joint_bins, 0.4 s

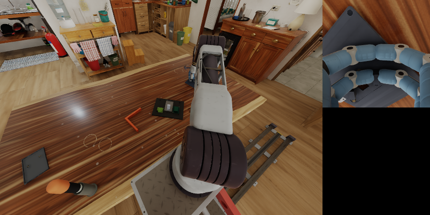R joints 46 73 47 0 61 -13, 809 -551 778, 0 0 -100, 83 -56 0, 0, tips 18 -5 129, 18 5 129, -18 9 130, -18 -10 130. Torso joints 410. Base. Head -34 50. Camera 276 147 1376, 53 -36 -77, -56 -83 0

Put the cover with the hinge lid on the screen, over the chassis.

128 121 131 128 132 128 0 128 128 128 128 128 128 128 128 128 128 128 128 128 128 128 128 128 128
